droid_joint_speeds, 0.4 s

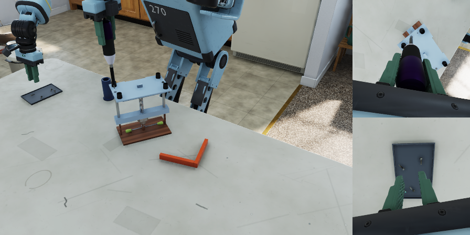R joints 122 31 -126 67 -72 57 20, 635 -288 88, 11 3 -99, 17 -99 -1, 26. L joints 133 27 -89 69 102 -105 -36, 587 197 377, 0 -1 -100, -98 -19 0, 37. Torso joints 429. Base. Camera 1160 980 762, -61 -54 -58, -66 75 -1

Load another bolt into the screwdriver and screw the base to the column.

[-0.25, -0.21, 0.06, -0.64, 0.23, 0.29, -0.08, 0.76, 0.00, 0.00, 0.00, 0.00, 0.00, 0.00, 0.00, 0.99, 0.000, 0.000, 0.000, 0.000]
